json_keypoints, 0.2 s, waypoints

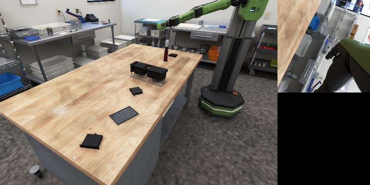R 215 -873 297, -76 -56 -33, 61 -79 -6, 68, tips 15 -9 124, 15 103 125, 6 44 74, -10 40 66. Base. Camera 1932 -581 606, -81 -23 -54, -27 96 0
{"arm": {"points": [306.8, -806.4, 336.8, 188.7, -838.3, 300.0, 241.8, -907.8, 294.3], "thumb": [15.1, -9.2, 123.9], "index": [14.8, 103.1, 124.5], "middle": [6.1, 43.8, 73.9], "ring": [-9.9, 40.1, 65.9]}, "base": [0.0, 0.0, 0.000]}

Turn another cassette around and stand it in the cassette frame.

{"arm": {"points": [308.9, -804.5, 318.9, 198.7, -851.7, 274.8, 260.7, -913.8, 273.5], "thumb": [15.0, -9.3, 124.2], "index": [14.8, 103.1, 124.8], "middle": [6.1, 43.8, 74.0], "ring": [-9.9, 40.1, 66.0]}}
